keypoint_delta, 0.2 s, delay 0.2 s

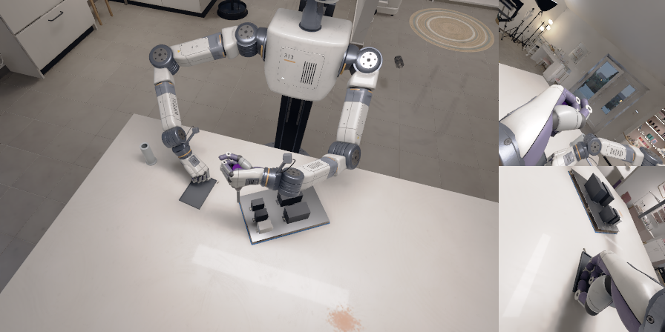R -190 1027 631, -8 99 -7, 83 2 -56, 0, tips 18 39 103, 19 55 104, 7 43 68, -10 40 61, -20 39 55. L -69 693 505, -69 0 73, 72 13 68, 0, tips 36 -65 101, 20 -37 70, 6 -35 70, -9 -30 67, -21 -28 67. Base. Camera 1784, 2 83 56, 100 -2 0

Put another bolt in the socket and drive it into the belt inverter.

R499503502500500500500500500t500503500i500498501m500500496r500500497l500501497 L500499500500502501500502501t498497499i501493487m500492488r499487483l498487480 B500500500
